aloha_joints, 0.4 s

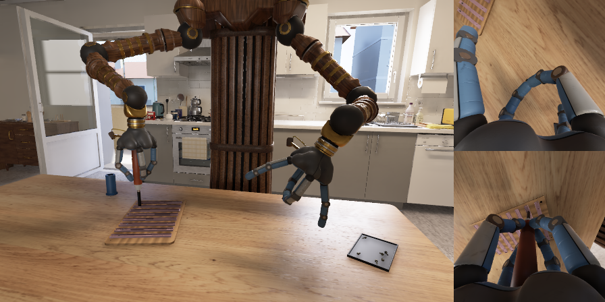R joints 56 76 -121 109 65 -68 -67, 557 -267 128, 0 -1 -100, -63 78 -1, 19, tips 0 -25 178, 19 -7 178, 8 14 176, -14 12 173. L joints 69 47 -94 89 77 -75 21, 630 254 116, 1 -52 -85, -100 -4 2, 0, tips 0 7 162, 126 0 172, 0 -8 162, -126 0 172. Torso joints 496. Base. Camera 1362 241 408, -96 -21 -20, -22 98 1
[1.201, 0.825, -1.633, 1.555, 1.338, -1.311, 0.364, 0.00, 0.000, 0.007, 0.162, 0.126, 0.000, 0.172, 0.000, -0.008, 0.162, -0.126, 0.000, 0.172, 0.978, 1.330, -2.104, 1.909, 1.130, -1.187, -1.166, 0.10, 0.000, -0.025, 0.178, 0.019, -0.007, 0.178, 0.008, 0.014, 0.176, -0.014, 0.012, 0.173, 0.496, 0.000, 0.000, 0.000]

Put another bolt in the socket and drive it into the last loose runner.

[1.124, 0.739, -1.578, 1.542, 1.432, -1.258, 0.330, 0.00, 0.000, 0.006, 0.161, 0.127, 0.000, 0.171, 0.000, -0.005, 0.160, -0.127, 0.000, 0.171, 0.976, 1.305, -2.125, 1.875, 1.112, -1.163, -1.178, 0.02, 0.000, 0.004, 0.160, -0.021, 0.000, 0.147, 0.000, -0.022, 0.148, 0.015, 0.000, 0.151, 0.495, 0.000, 0.000, 0.000]
